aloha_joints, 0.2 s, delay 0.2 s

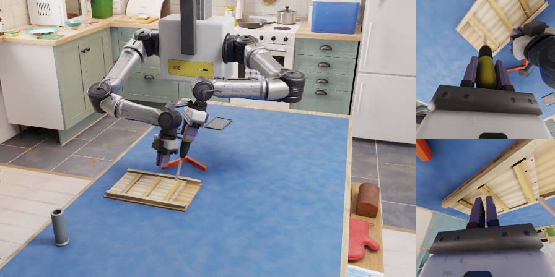R joints 65 11 -91 94 -129 92 -69, 483 19 82, 24 -13 -96, 46 89 0, 8. L joints 79 43 -81 107 81 -77 9, 532 145 240, 15 -25 -96, -81 -58 2, 32. Torso joints 502. Base. Camera 1904 647 877, -87 -27 -41, -30 95 0
[1.382, 0.742, -1.419, 1.866, 1.415, -1.343, 0.160, 0.34, 1.138, 0.200, -1.585, 1.647, -2.260, 1.609, -1.203, 0.08, 0.502, 0.000, 0.000, 0.000]

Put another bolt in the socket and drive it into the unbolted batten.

[1.449, 0.880, -1.423, 1.946, 1.517, -1.553, 0.108, 0.00, 1.138, 0.200, -1.585, 1.646, -2.261, 1.607, -1.204, 0.09, 0.501, 0.000, 0.000, 0.000]
